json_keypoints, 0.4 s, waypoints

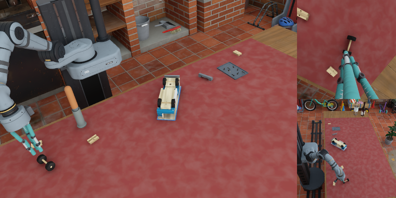R 470 -382 72, 21 9 -97, 97 -14 20, 20. Base. Camera 1421 -242 906, -72 31 -63, 48 87 -13
{"arm": {"points": [444.7, -392.9, 189.0, 450.4, -378.9, 68.3, 489.2, -384.5, 76.1]}, "base": [0.0, 0.0, 0.000]}

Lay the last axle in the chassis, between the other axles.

{"arm": {"points": [508.6, -367.8, 173.3, 490.8, -364.9, 53.0, 530.4, -370.8, 53.7]}, "base": [0.0, 0.3, 0.000]}
